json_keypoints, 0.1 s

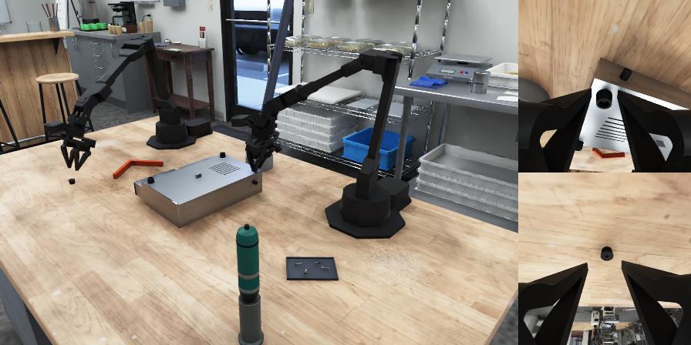R 515 -377 58, 41 8 -91, -20 98 0, 40. L 150 136 90, 8 -28 -96, 96 28 0, 30. Camera 943 953 587, -64 -65 -41, -71 71 -2
{"right": {"points": [466.4, -386.7, 167.0, 521.1, -406.0, 57.8, 509.2, -347.6, 57.7]}, "left": {"points": [140.0, 169.5, 205.0, 174.0, 143.4, 90.2, 125.8, 129.1, 90.1]}}

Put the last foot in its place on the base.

{"right": {"points": [466.7, -386.5, 167.1, 521.2, -402.2, 58.1, 510.6, -350.6, 58.1]}, "left": {"points": [140.0, 169.6, 205.0, 173.9, 143.7, 90.1, 125.8, 129.4, 90.0]}}
